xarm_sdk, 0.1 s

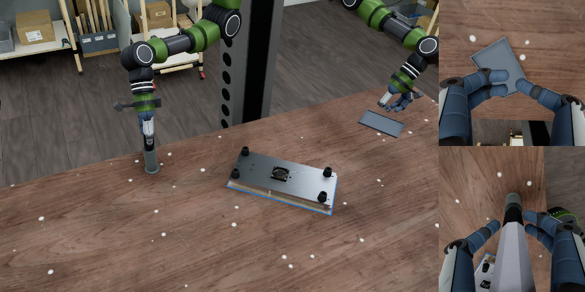R 240 -690 911, 0 -2 -100, -94 35 0, 35, tips 0 -26 145, 12 25 146, -12 27 146. L 547 96 854, 0 0 -100, -26 -97 0, 9, tips 0 14 130, 12 -12 131, -12 -12 131. Base. Camera 1071 -1044 1683, -59 44 -68, 59 81 2
right.set_servo_cartesian([240.2, -690.4, 910.6, -179.9, -1.2, -110.3])
right.set_gripper_position(238)
right.move_thumb(0.0, -26.4, 144.9)
right.move_index(11.5, 25.1, 145.9)
right.move_middle(-11.5, 27.1, 146.0)
left.set_servo_cartesian([546.6, 96.3, 853.6, -179.8, -0.2, -14.8])
left.set_gripper_position(59)
left.move_thumb(0.0, 13.5, 129.6)
left.move_index(11.5, -12.4, 130.6)
left.move_middle(-11.5, -12.2, 130.6)
base.move(0.0, 0.0, 0.0)

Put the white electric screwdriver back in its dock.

right.set_servo_cartesian([239.9, -690.5, 910.4, -179.9, -1.1, -110.3])
right.set_gripper_position(383)
right.move_thumb(0.0, -37.5, 145.4)
right.move_index(11.5, 37.5, 146.3)
right.move_middle(-11.5, 37.0, 146.5)
left.move_thumb(0.0, 13.6, 129.5)
left.move_index(11.5, -12.5, 130.6)
left.move_middle(-11.5, -12.2, 130.1)
base.move(0.0, 0.1, 0.0)
